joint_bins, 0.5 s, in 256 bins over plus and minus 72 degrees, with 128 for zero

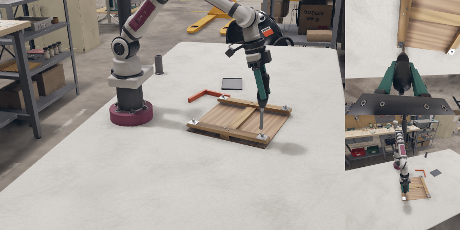R joints 10 35 82 -14 55 -15, 520 -93 945, 27 -4 -96, 18 98 1, 36. Camera 624 -1317 1419, -30 86 -41, 95 31 -4

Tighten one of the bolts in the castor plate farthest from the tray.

128 130 130 129 124 130 82
